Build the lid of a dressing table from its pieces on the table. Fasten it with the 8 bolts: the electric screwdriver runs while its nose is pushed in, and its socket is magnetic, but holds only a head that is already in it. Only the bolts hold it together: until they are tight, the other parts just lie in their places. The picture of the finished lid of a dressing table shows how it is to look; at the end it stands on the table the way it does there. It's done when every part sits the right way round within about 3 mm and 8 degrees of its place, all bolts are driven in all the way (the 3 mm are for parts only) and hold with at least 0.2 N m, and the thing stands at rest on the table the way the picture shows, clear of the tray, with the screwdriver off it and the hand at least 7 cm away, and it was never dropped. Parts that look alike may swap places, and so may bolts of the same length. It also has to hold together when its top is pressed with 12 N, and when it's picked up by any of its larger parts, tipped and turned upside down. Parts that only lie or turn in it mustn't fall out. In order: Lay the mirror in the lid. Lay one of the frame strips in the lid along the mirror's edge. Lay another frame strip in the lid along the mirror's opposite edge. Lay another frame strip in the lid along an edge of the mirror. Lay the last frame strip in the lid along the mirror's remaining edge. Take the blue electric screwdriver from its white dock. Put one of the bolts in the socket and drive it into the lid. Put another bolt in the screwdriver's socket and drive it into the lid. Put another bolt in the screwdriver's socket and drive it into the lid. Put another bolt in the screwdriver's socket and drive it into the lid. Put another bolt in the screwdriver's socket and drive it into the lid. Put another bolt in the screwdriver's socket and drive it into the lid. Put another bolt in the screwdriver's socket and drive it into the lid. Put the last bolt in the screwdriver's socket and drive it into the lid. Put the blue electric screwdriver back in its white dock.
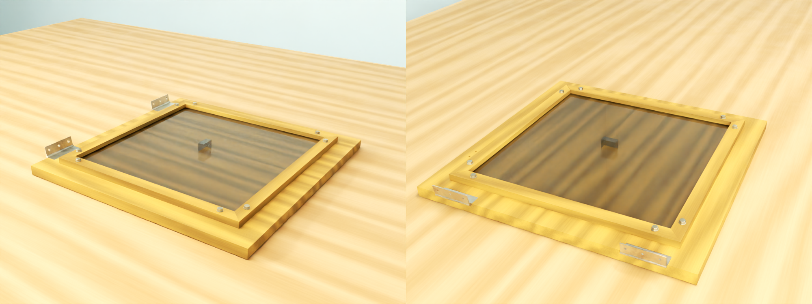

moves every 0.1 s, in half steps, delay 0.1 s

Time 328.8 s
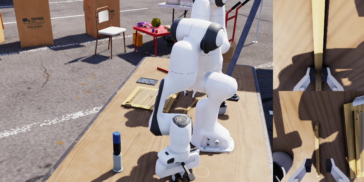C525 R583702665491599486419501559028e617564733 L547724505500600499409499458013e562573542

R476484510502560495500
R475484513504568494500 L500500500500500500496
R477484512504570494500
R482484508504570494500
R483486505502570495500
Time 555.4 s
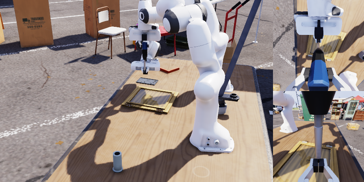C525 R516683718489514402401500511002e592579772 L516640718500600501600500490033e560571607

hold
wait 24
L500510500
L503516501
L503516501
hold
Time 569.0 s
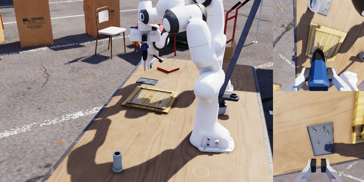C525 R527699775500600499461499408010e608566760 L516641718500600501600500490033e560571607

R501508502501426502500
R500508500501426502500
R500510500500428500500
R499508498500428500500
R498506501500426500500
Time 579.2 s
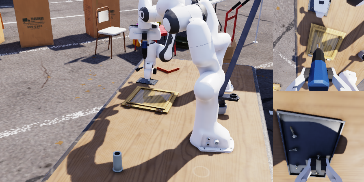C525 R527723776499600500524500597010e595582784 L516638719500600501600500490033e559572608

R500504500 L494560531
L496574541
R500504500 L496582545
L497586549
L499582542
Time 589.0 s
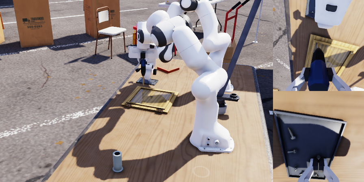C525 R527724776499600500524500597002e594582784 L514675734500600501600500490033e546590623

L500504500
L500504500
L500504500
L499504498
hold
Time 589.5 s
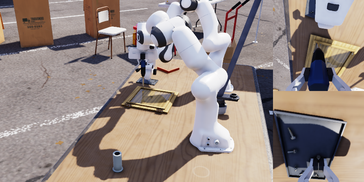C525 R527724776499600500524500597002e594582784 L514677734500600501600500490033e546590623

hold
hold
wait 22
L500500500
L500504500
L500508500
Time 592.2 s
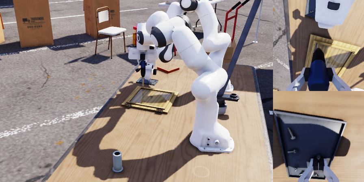C525 R527724776499600500524500597002e594582784 L514677734500600501600500490033e546591623

L500510500
L499510498
L499512498
L499512498
L500512500
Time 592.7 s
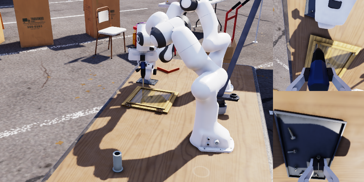C525 R527724776499600500524500597002e594582784 L514679734501600501600500490033e546591624

hold
L500512500
hold
hold
L501510497
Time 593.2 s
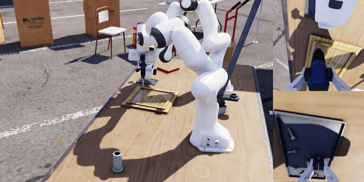C525 R527724776499600500524500597002e594582784 L514679734501600500600500490033e546592624

hold
L499510498
hold
L500510500
hold
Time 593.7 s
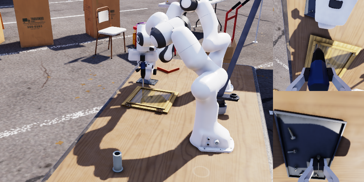C525 R527724776499600500524500597002e594582784 L514679734501600500600499490033e546592624

L502512499
hold
hold
hold
hold
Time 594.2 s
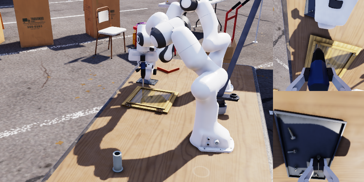C525 R527724776499600500524500597002e594582784 L514680734500600500600500490033e546592624

L501510497
hold
hold
L500510500
L500512500
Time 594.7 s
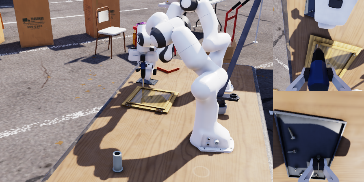C525 R527724776499600500524500597002e594582784 L514680734500600500600500490033e546591624

hold
hold
hold
hold
hold
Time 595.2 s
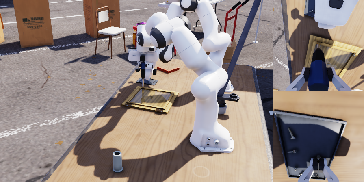C525 R527724776499600500524500597002e594582784 L514680734500600500600500490033e546592624

hold
hold
hold
L499512498
hold
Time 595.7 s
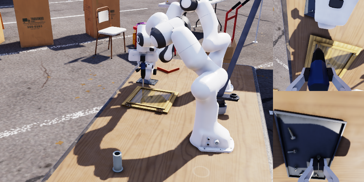C525 R527724776499600500524500597002e594582784 L514680734500600500600500490033e546592624

hold
L500510500
L500512500
hold
hold
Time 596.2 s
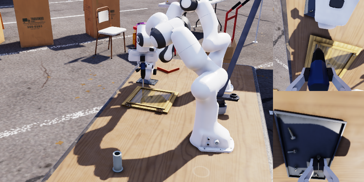C525 R527724776499600500524500597002e594582784 L514680734500600500600500490033e545592625

hold
hold
hold
hold
hold
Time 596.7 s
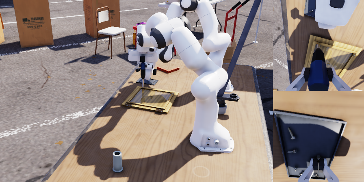C525 R527724776499600500524500597002e594582784 L514681734500600500600500491033e546592625

hold
hold
hold
hold
hold
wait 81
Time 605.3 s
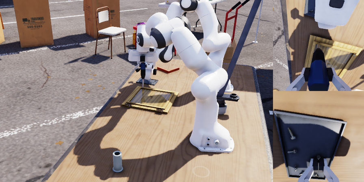C525 R527724776499600500524500597002e594582784 L514681734500600500600500490033e545592625

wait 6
R502492499 L499500498
R501480497 L499486498
R499468498500508500500 L502462495
R499462498500522500500 L504438489
R499466498500540500500 L504414479
R500478500500558500500 L501410462
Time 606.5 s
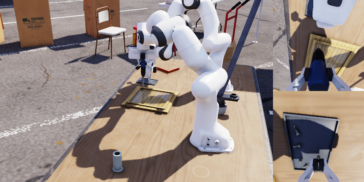C525 R527717776499600500534500594002e599577781 L514671732500600501600500490033e548586620

R502486499499568498500 L499404448
R501486502500570500500 L501400443
R500488500500572500500 L502400440
R500488500500572500500 L502404440
R499490498502572499500 L502412449
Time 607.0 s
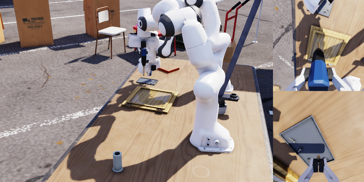C525 R527713776499600499584501555002e600574775 L515647719500600501600500490032e559572607

R500490500502572499500 L502426460
R502490499500572500500 L503450488
R502490499501572502500 L505474515
R503492501500572500500 L507494532
R502492499500572500500 L505502531
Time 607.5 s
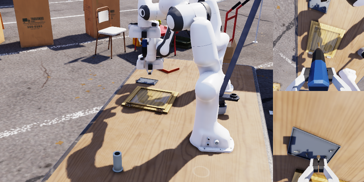C525 R527710776499600500600501491002e601572770 L516634715500600501600500490032e562570605

R503490501500572500500 L502502521
R500488500502572499500 L501500508
R500490500501572497500
R500490500500572500500
R500490500500572500500
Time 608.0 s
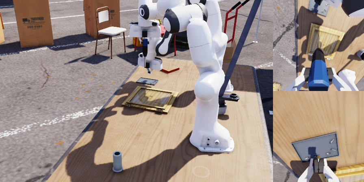C525 R527708776500600500572500430002e602570765 L517635718500600501599500490032e561571607

R502490499500572500500
R501490497500572500500
R500490500500574500500
R500490500500574500500
R501488502500572500500
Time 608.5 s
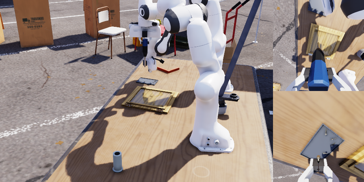C525 R527705776499600500511500401002e603569761 L516635718500600501600500490032e561571607

R502488499500572500500
R502488499499572498500
R499488492494572496500
R495486485488570492500
R495482467477564486500
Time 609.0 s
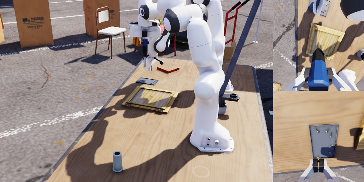C525 R528702775500600497447497415002e605568759 L516635718500600501600500490032e561571607

R495478452463558481500
R490472437451548478500
R486468428441538475500
R484464422435532476500
R484466422433532477500
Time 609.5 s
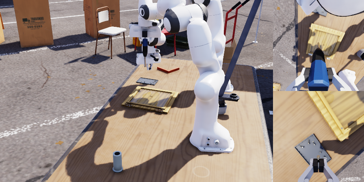C525 R525696760509590457413486452002e604568761 L517635718500600501600500490032e561571607

R481466421434532479500
R481466421434532479500
R481464421432532479500
R482466423432532479500
R483470427435530480500
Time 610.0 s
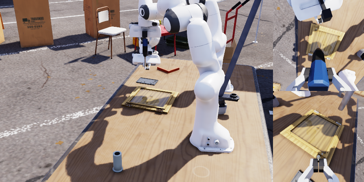C525 R520687739504550413401488489002e597573766 L517635718500600501600500490032e561571607

R485474430442528482500
R488486433458522488500
R490498437475512493500
R495504448488506497500
R497506464
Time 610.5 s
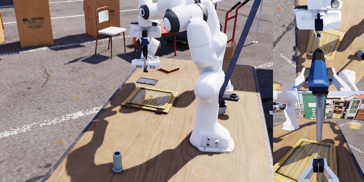C525 R517683721491515402400500510002e591578768 L516635718500600501600500490032e561571607

R499504483
R501502493
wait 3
R500500500
hold
hold
R500500500500502500500
hold
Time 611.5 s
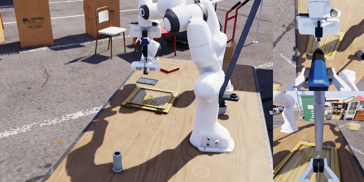C525 R517683718489514402401500511002e591578768 L517635718500600501600500490032e561571607

hold
hold
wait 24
L500506500
L503516501
L502522499
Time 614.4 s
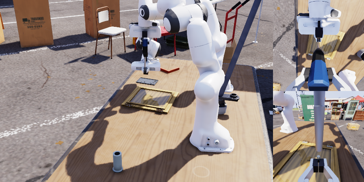C525 R517683718489514402401500511002e591578768 L517636718500600501600500490032e561571607

L502516499
L499508498
L500504500
L500504500
L500504500
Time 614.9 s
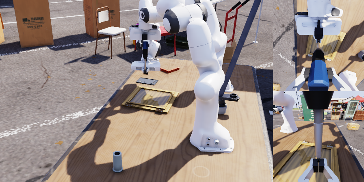C525 R517683718489514402401500511002e591578768 L517639718500600501600500490032e560571607

L499506498
L499506498
L501506497
L500504500
hold
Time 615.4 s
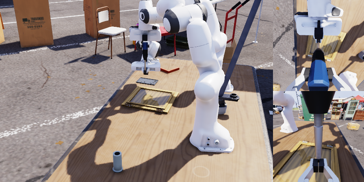C525 R517684718489514402401500511002e591578768 L517640718500600501600500490032e560571607

R500496500
hold
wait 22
L502510499
L503518501
L503518501
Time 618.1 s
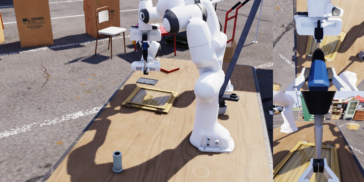C525 R517683718489514402401500511001e591578768 L517641718500600501600500490032e560571607

hold
L502502499
L502494499
hold
hold
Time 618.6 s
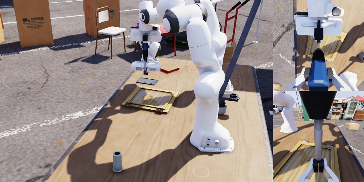C525 R517683718489514402401500511001e591578768 L517641718500600501600501490032e561571607

hold
L500500500
hold
hold
hold
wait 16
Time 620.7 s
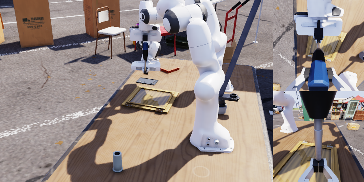C525 R517683718489514402401500511001e591578768 L517641718500600501600500490032e560571607

hold
hold
hold
hold
hold
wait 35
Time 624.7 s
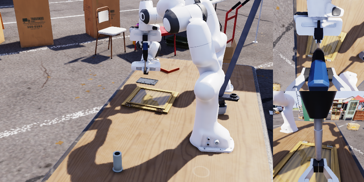C525 R517683718489514402401500511001e591578768 L517641718500600501600500490032e560571607

hold
hold
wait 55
R500500500500500500514
R500500500500500500511
hold
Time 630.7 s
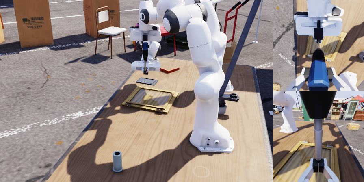C525 R517683718489514402401500511004e591578768 L517641718500600501600500490032e560571607

hold
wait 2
R500500504
R500498515
R503496532503498501500 L500496500
R506498550511494504500 L500484500500500500500
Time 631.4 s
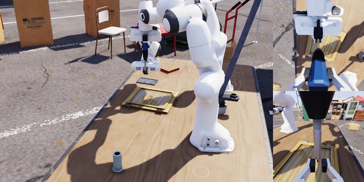C525 R517683720489514402401500511013e592577769 L517641718500600501600500490032e560571607

R509504561521488508500 L496476500
R509514566539480514500 L487478490
R507522567554474518500 L478496475
R506524569562468521500 L464518457
R508524573563468520500 L454540444
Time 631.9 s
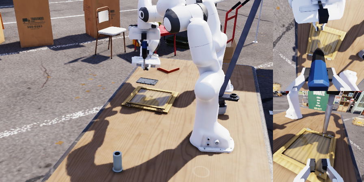C525 R519686736501543410401488494013e597573766 L514638715500600501599500490032e561570605

R506520574566468521500 L448556435
R506518574566468521500 L447560434e493494475
R509520575566466521500 L446562432
R511526576566466521500 L445564428
R507526576566466521500 L444562426
